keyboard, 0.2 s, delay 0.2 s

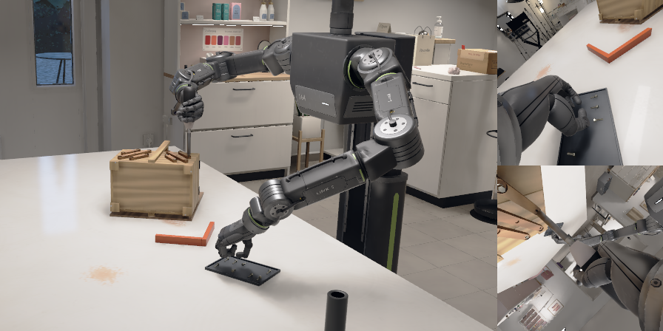R -173 335 1739, -41 18 -89, 90 23 -37, 0, tips 14 41 101, 17 47 104, 4 29 99, -11 39 103, -23 39 90. L -11 597 1392, 4 97 23, 99 0 -15, 3, tips 14 -28 91, 15 -51 92, 6 -37 62, -9 -34 55, -18 -32 50. Base. Camera 622, 1 26 97, 100 -4 0

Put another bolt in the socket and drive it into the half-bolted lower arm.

R> index 0 1 1
